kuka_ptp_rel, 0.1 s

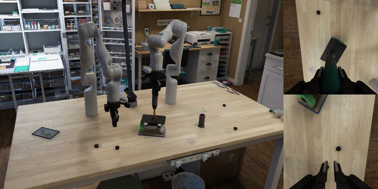R joints -4 29 -18 98 11 54 72, 505 -267 160, 1 0 -100, 100 1 1, 15. L joints 24 31 -27 69 14 83 41, 459 7 299, 0 0 -100, -100 1 0, 35. Camera 1773 -578 891, -86 33 -39, 35 94 1

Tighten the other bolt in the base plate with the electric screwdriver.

L: PTP_REL {A1 -0.01, A2 0.02, A3 0.01, A4 0.14, A5 0.01, A6 -0.15, A7 -0.02}
L: GRIP(0.0)
